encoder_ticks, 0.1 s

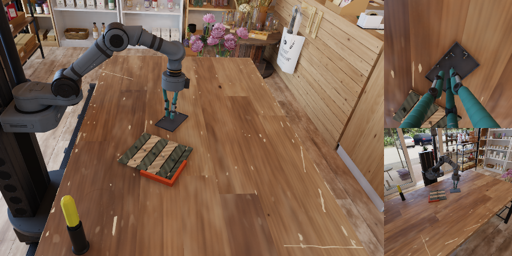R joints 4 -12 41 73 -27 82 22, 640 27 40, -5 -6 -100, 60 80 -8, 18. Torso joints 585. Base. Camera 624 -1090 802, 9 80 -60, 100 -6 6
2096,1916,2511,2880,1740,2983,2300,18,585,0,0,2048

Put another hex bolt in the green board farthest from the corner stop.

2098,1913,2514,2880,1770,2959,2295,16,585,0,0,2048
